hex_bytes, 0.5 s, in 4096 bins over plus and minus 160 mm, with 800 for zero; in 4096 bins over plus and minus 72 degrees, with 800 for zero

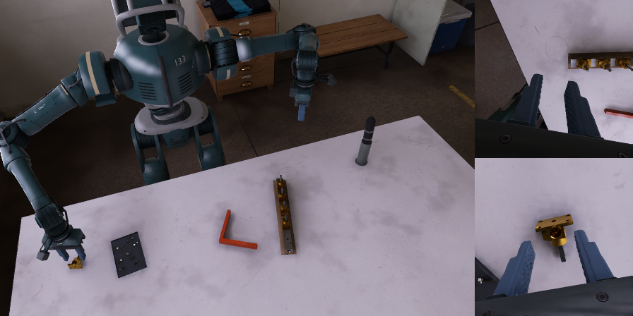R -594 1078 610, 0 100 -7, -100 0 0, 46. L 179 825 990, 0 100 -1, -23 -1 -97, 26. Base. Camera 1123, -4 72 69, 100 5 0

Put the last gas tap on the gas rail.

7F77F994C80080080094B800800800800800800C33800800800
